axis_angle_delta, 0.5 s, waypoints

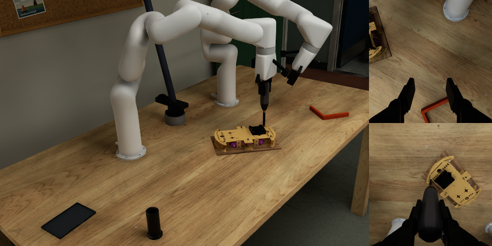R 413 129 224, 0 1 -100, 3 -100 -1, 33. L 400 381 190, -39 -22 -89, -49 87 0, 60. Camera 1227 -1187 815, -63 64 -44, 73 68 -6

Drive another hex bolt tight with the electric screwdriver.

right position: 2.9 -2.4 3.3; rotation: 0.00 -0.12 -0.99 0.8; gripper: 0.0
left position: 0.0 0.0 0.0; rotation: -0.75 -0.26 -0.61 0.2
